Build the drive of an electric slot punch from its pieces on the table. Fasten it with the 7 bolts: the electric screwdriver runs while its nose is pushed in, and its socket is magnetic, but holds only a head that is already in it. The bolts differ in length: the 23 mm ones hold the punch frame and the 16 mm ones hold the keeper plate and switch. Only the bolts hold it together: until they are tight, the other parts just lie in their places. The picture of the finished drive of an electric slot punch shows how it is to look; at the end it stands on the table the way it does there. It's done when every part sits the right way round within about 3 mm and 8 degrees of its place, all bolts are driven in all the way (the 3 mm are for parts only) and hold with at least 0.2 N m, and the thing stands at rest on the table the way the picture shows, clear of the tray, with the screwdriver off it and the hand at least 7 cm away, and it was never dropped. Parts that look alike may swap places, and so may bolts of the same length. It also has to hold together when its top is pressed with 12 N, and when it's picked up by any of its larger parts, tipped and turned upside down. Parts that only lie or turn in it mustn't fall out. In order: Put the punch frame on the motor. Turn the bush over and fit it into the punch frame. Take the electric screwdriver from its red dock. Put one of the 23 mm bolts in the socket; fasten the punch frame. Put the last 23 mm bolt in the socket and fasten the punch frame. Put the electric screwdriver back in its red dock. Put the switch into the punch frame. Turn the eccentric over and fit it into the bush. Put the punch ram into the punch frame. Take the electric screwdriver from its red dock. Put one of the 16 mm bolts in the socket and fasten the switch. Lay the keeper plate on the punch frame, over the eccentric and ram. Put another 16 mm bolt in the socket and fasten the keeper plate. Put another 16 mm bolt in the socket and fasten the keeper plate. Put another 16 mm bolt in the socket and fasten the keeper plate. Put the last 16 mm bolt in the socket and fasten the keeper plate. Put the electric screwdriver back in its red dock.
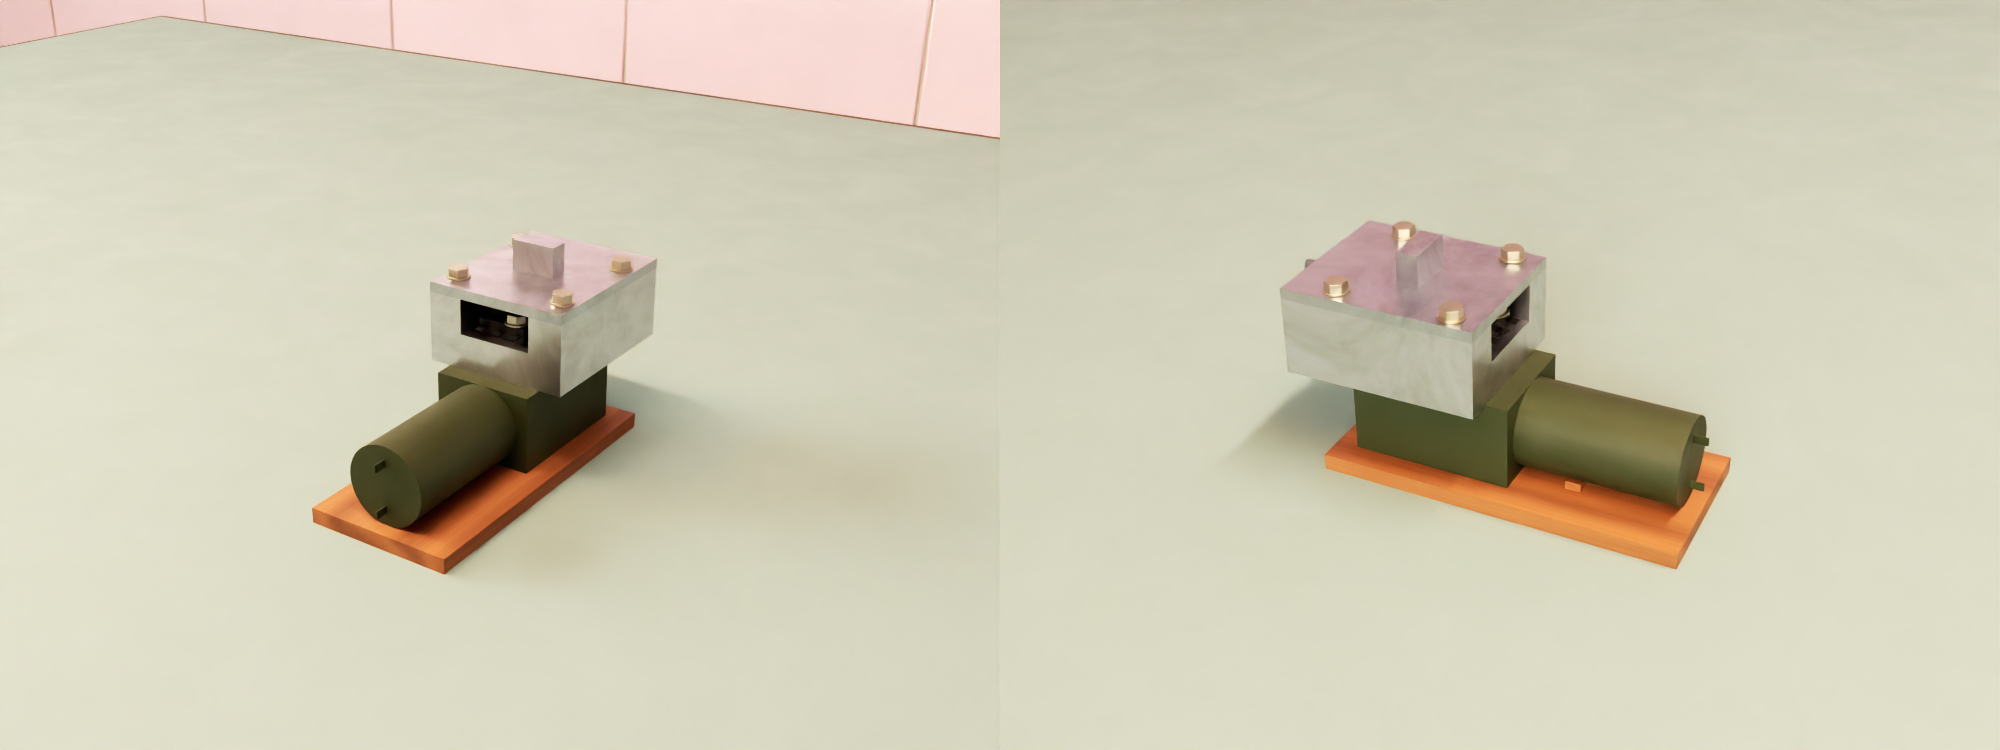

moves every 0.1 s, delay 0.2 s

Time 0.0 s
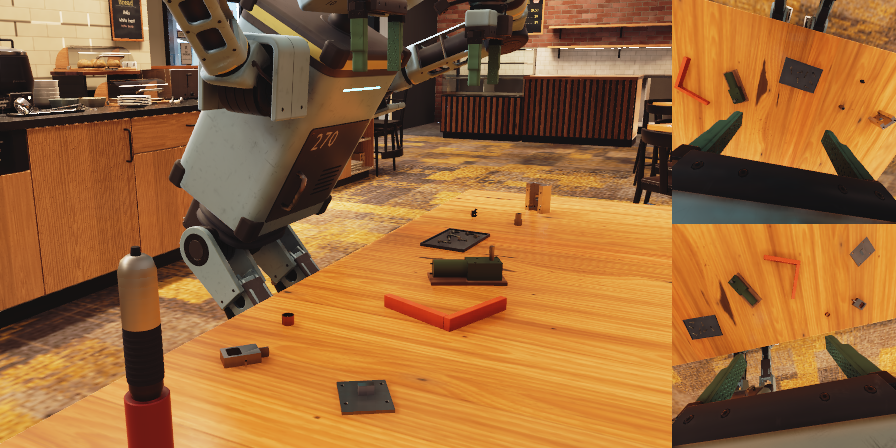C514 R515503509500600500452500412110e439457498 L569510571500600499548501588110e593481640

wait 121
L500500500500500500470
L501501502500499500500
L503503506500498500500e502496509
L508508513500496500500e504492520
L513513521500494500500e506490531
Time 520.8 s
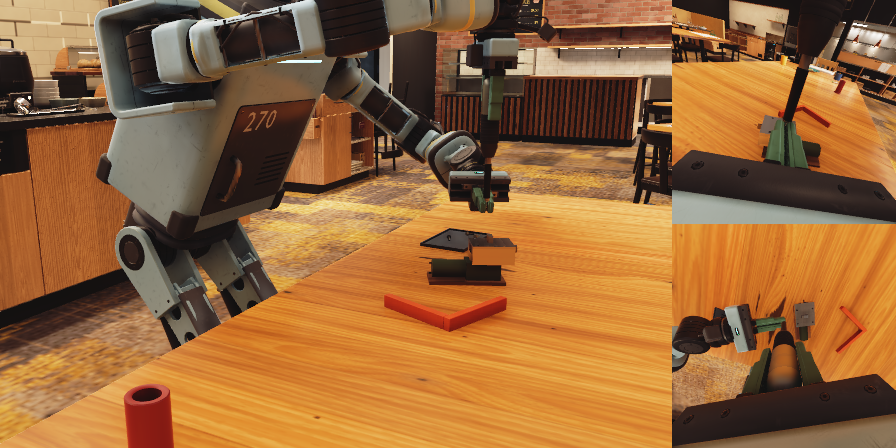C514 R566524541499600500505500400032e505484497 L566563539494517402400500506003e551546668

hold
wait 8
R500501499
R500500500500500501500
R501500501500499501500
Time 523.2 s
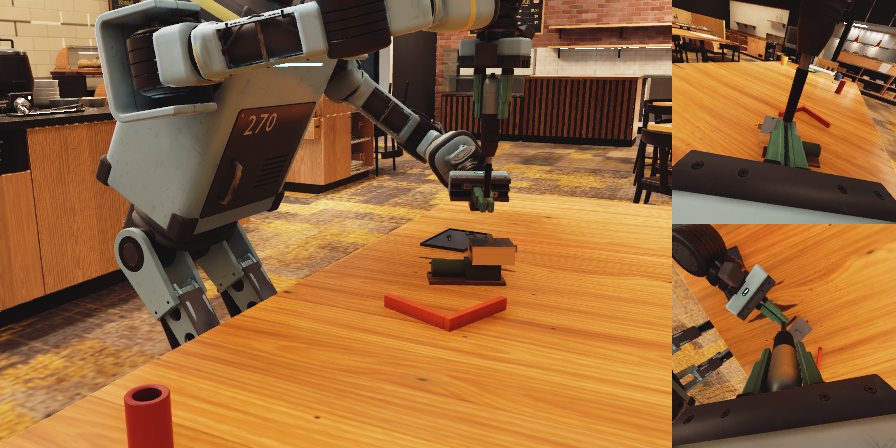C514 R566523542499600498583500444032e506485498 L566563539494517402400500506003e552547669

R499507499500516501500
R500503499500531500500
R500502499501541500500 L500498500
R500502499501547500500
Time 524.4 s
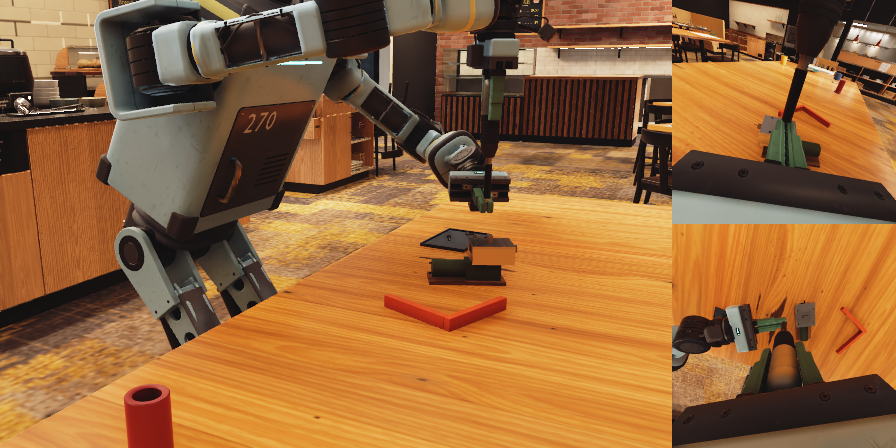C514 R566524541499600500505500400032e505485498 L566563539494517402400500506002e551546669

L500498500
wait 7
R499501500
R499500500
R500497500e499495501
R500492501 Le499501500
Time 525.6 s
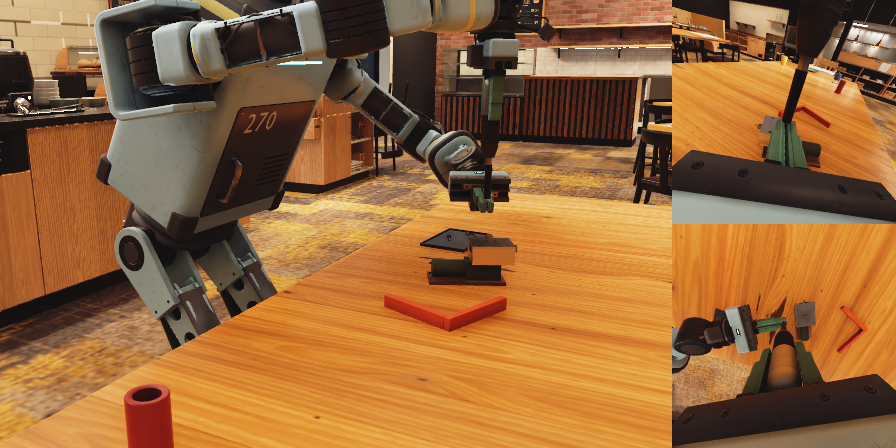C514 R566524541499600500505500400032e505485497 L566562539494517402400500506002e551546669

R500487501
R500485500
R500481500e499487504
R499490500
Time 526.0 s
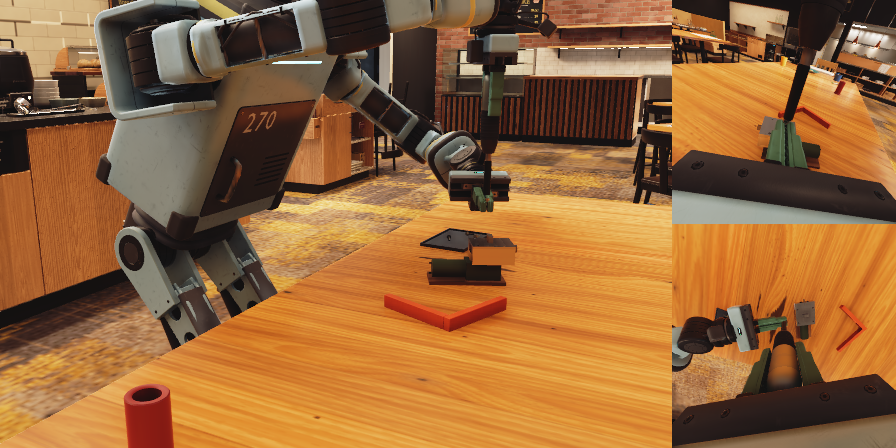C514 R566520542499600500504500400032e505482499 L566562539494517402400500506002e551547669

R500495500
hold
R500498500
hold
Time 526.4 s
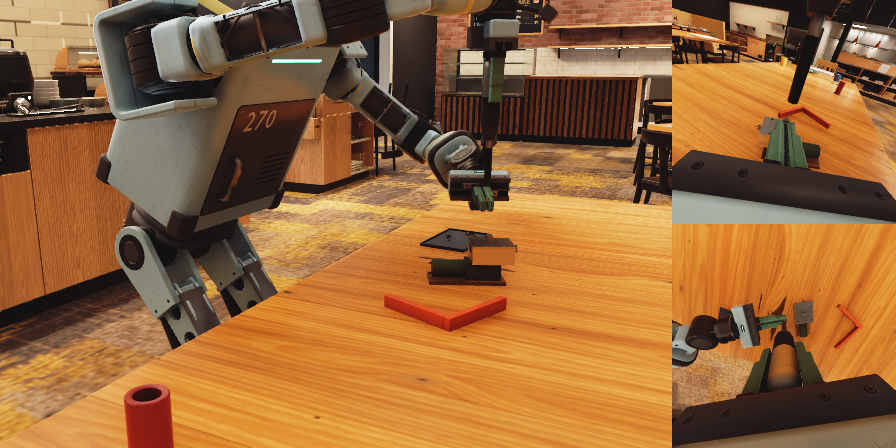C514 R566516542499600500504500400032e505480499 L566562539494517402400500506003e550547668

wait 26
R500500500
R500502499
R500506498
R499510498
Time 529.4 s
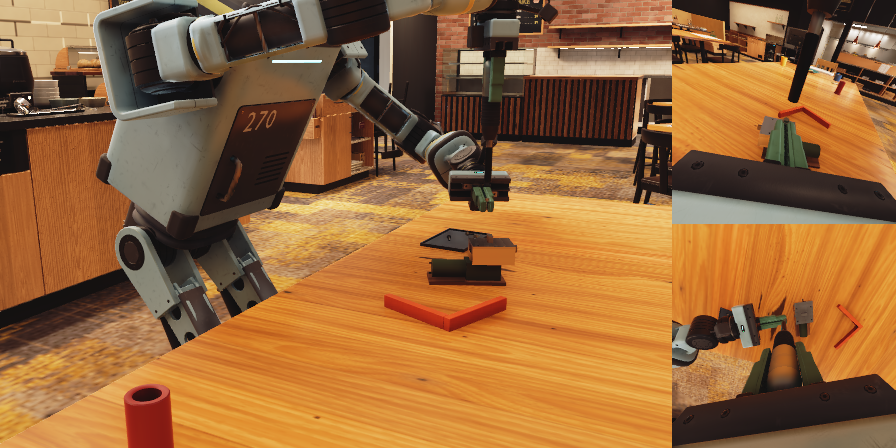C514 R566516542499600500504500400032e505480499 L566562539494517402400500506003e550547668

R499513499
R500514499500499500500
R501510500500493500500
R500504501500484500500
